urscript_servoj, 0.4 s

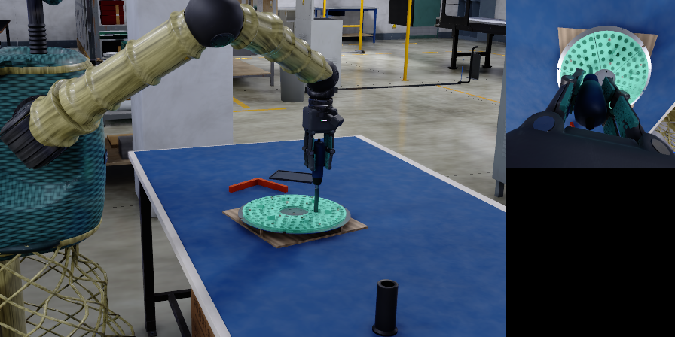R joints 127 26 49 97 -56 -67 -47, 766 -84 176, -1 1 -100, -99 -15 1, 34. Torso joints 512. Base. Camera 370 -1765 646, 12 95 -27, 99 -13 0
servoj([2.2227, 0.4480, 0.8571, 1.6902, -0.9795, -1.1760, -0.8226])
rq_move(178)
set_torso([0.512])
set_base([0.000, 0.000, 0.0000])

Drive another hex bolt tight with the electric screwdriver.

servoj([2.2291, 0.4488, 0.8577, 1.6916, -0.9766, -1.1760, -0.8223])
rq_move(200)
